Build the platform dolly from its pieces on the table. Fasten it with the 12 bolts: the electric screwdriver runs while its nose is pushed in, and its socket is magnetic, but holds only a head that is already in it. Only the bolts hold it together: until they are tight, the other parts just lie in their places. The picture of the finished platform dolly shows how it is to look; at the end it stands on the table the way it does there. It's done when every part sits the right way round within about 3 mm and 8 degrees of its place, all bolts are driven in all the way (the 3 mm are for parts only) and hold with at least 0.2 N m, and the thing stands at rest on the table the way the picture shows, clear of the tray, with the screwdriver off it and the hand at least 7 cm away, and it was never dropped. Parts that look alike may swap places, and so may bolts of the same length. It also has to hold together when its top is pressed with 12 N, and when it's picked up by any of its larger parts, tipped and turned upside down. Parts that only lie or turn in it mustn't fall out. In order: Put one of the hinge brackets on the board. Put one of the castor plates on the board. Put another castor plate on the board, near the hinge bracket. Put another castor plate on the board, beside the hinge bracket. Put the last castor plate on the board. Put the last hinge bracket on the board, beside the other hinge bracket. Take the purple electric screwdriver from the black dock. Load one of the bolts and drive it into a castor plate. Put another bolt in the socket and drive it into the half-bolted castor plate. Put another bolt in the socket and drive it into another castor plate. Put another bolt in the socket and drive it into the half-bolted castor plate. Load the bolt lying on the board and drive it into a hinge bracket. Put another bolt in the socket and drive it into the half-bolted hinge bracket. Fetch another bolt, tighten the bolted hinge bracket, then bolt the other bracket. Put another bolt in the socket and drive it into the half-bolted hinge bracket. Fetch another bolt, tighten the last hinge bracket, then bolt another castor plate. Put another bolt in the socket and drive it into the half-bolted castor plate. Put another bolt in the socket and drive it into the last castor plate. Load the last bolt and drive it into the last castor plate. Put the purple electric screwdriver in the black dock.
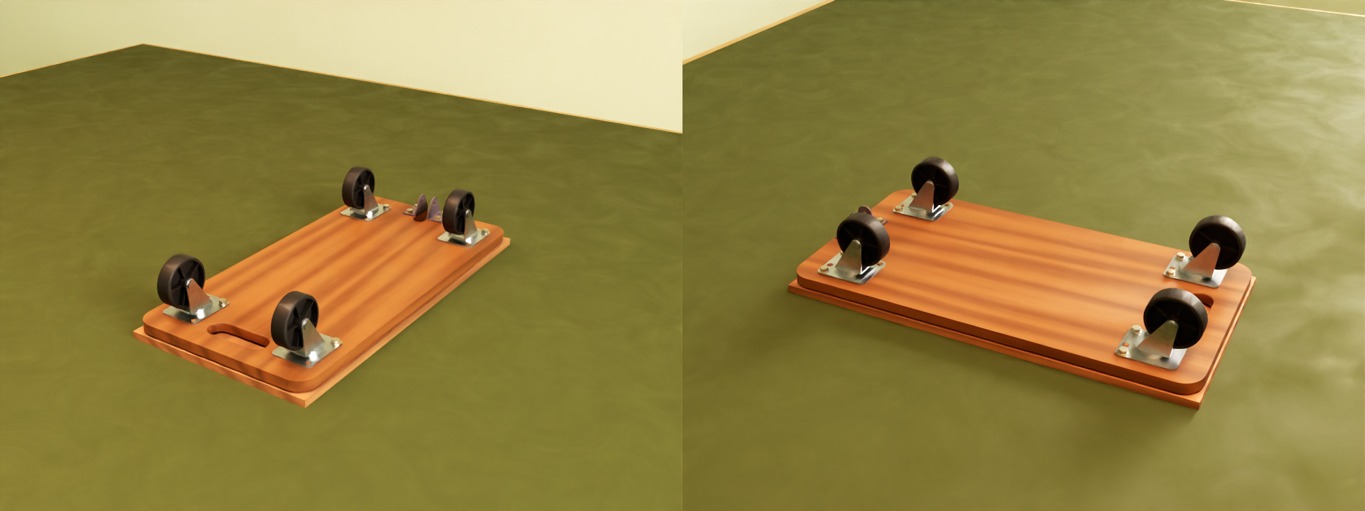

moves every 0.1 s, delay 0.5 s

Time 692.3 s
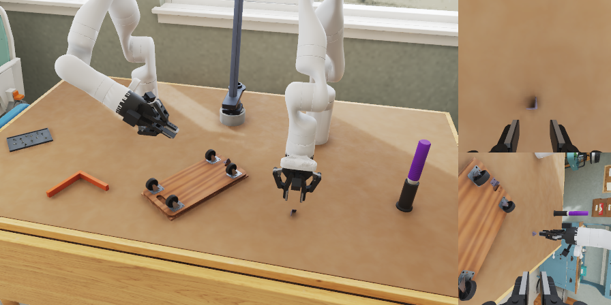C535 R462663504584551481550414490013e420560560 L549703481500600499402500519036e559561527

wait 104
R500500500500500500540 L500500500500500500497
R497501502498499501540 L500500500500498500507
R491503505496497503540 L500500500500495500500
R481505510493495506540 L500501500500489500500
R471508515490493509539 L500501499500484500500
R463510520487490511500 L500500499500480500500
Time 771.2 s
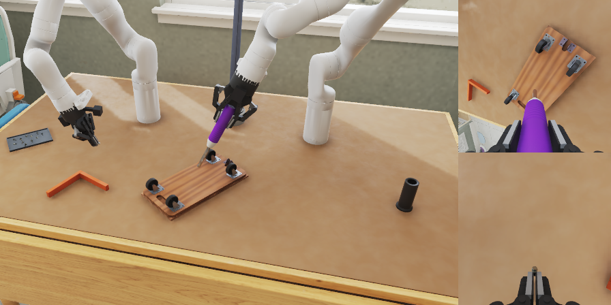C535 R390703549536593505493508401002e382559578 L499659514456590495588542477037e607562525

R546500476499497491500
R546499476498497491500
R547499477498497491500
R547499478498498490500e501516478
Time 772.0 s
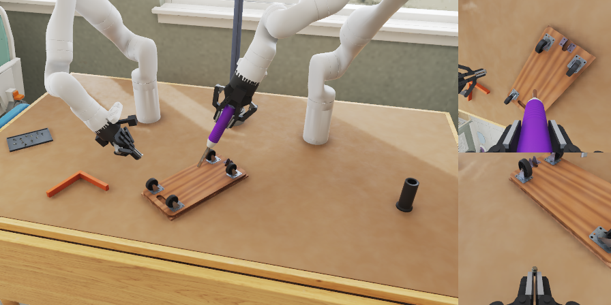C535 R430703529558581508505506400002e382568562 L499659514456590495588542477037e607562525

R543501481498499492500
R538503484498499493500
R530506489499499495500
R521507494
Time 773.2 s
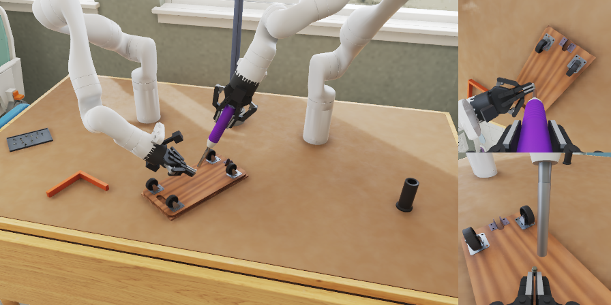C535 R473705511576564510514500401002e387588539 L499659514456590495588542477037e607562525

Re493504501
Re485508501
Re482510502
Re482510502
R500500500e483511502
Re483511502
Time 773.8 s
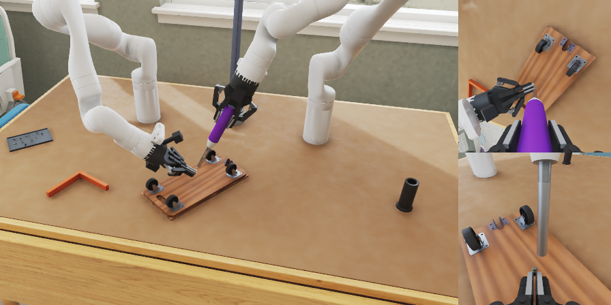C535 R473705512576564510514500401002e386588539 L499659514456590495588542477037e607562525

Re484511502
Re485511502
Re485512502
Re485512502
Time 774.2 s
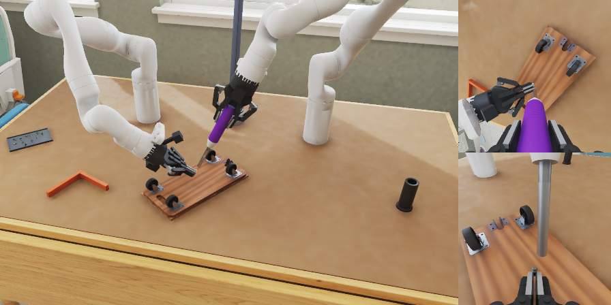C535 R473705511576564510513500401002e380591540 L499659514456590495588542477037e607562525

Re486512502
Re487512502
Re487513502
Re487513502
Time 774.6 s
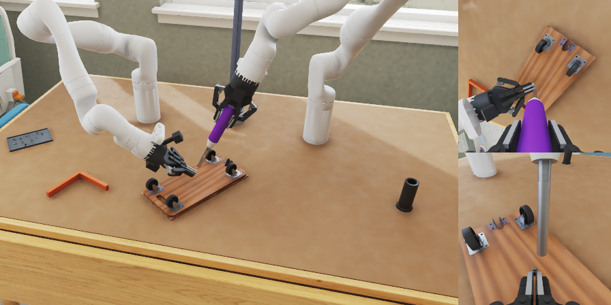C535 R473705511576564510513500401002e373596541 L499659514456590495588542477037e607562525

Re488513502
Re488513502
Re489513502
Re489514502
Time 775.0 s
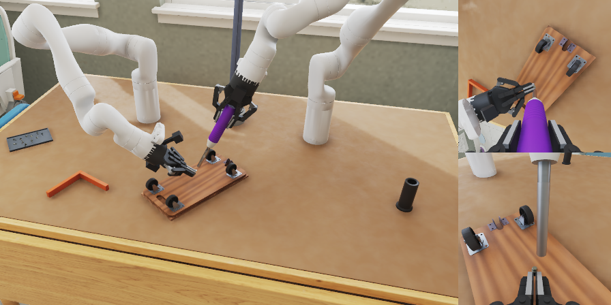C535 R473705511576564510513500401002e367601542 L499659514456590495588542477037e607562525

Re489514502
Re490515502
hold
hold
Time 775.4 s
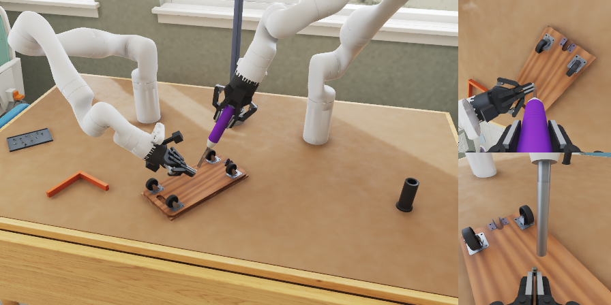C535 R473705511576564510513499401002e362607542 L499659514456590495588542477037e607562525

hold
R500500500
hold
hold
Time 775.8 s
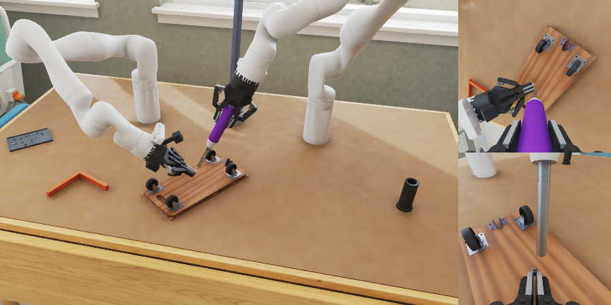C535 R473705511576564510513499401002e357613543 L499659514456590495588542477037e607562525

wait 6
L500500501
L499502502
L497505503
L496507503
L495508503
R500499500 L496506502
L498504501
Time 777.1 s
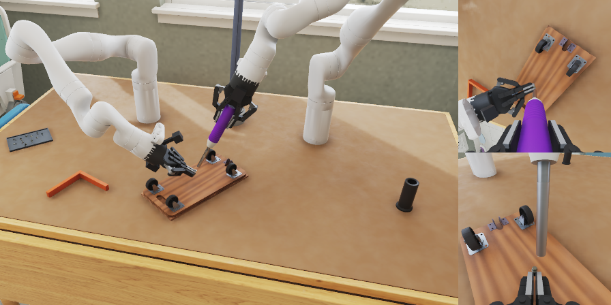C535 R473705511576564510513499401002e357613543 L499660514456590495588542477037e607562525

L498503500
L498504500
R501499500 L497505500
R502498500500500499500 L496507500
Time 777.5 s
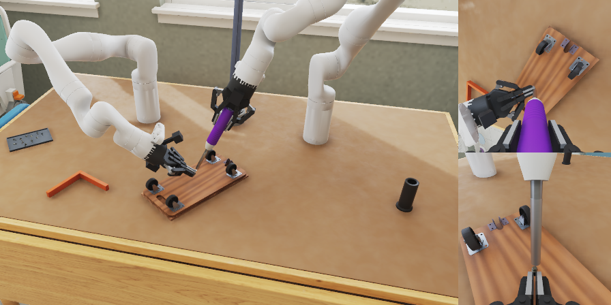C535 R473705511576564510513499401002e357613543 L497663515456590495588542477037e604562524

L496505500
hold
L500499500
L500495500
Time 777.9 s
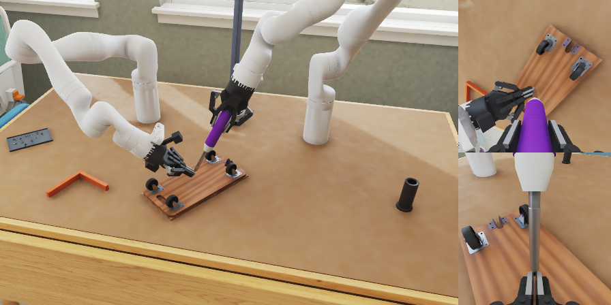C535 R472705511576564510513500401002e357613543 L496664515456590495588542477037e603562524

L501495500
hold
hold
hold
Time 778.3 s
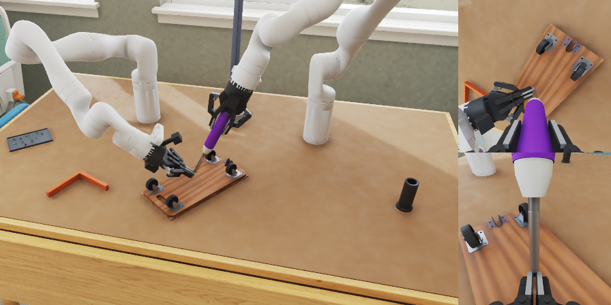C535 R472706511576564510513500401001e357613543 L496666515457590495588541477037e601562523

hold
R501500501500500500506
R501501501
L499498500
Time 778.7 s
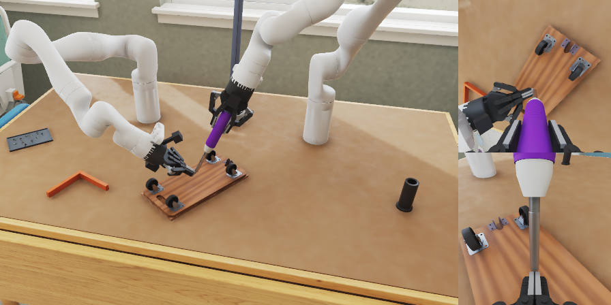C535 R472705511576564510513499401000e357613543 L496665515457590495588541477037e602562523

hold
hold
L501499500
hold
hold
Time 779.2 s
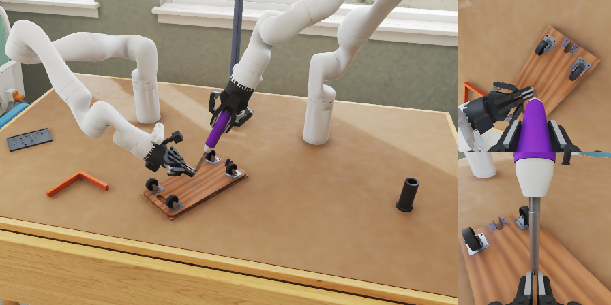C535 R473705511576564510513499401013e357613543 L496664515456590495588542477037e602562523

hold
L501498500
L502496500
L502494500
L503492501
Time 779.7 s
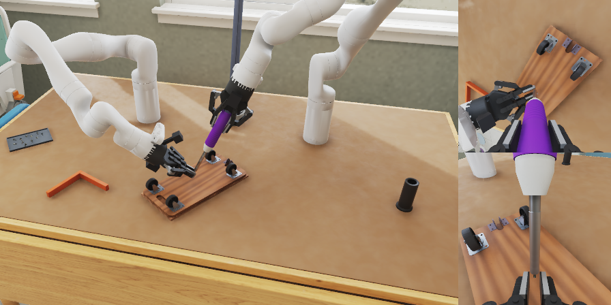C535 R473705511576564510513499401012e357614543 L496664515456590495588542477037e602562523

L502493501
L502495500
L502497499
hold
hold
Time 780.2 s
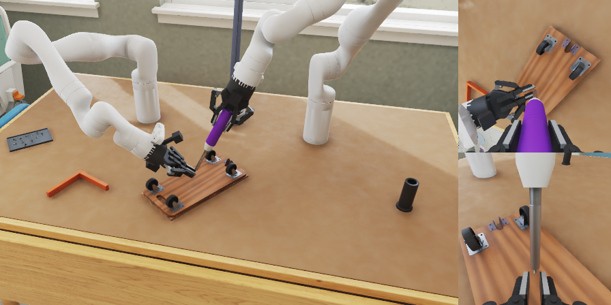C535 R473705511576564510513499401012e357614543 L497663515456590495588542477037e603562524

hold
hold
hold
hold
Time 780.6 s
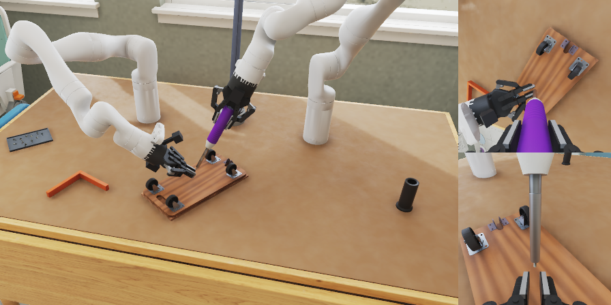C535 R473705511576564510513499401012e357614543 L498661515456590495588542477037e605561525

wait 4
R499499499 L501498501
R496497499 L503497502500500497500
R492494499 L508495504501500493500
R487491500501501501500 L513492506501500489500
R482488501504504502497 L518491509502500485500e480488512
R477488504508507503500 L520489511502500481500e470483520
